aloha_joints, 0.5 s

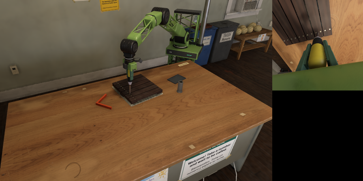R joints 5 57 51 0 72 26, 1111 -88 187, -1 -1 -100, 51 86 -1, 33. Torso joints 569. Base. Camera 2145 478 876, -74 -37 -56, -44 90 -1
[0.083, 0.993, 0.893, -0.003, 1.260, 0.457, 0.32, 0.569, 0.000, 0.000, 0.000]

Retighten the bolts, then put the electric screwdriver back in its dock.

[0.068, 1.018, 0.868, -0.003, 1.258, 0.472, 0.00, 0.569, 0.000, 0.000, 0.000]
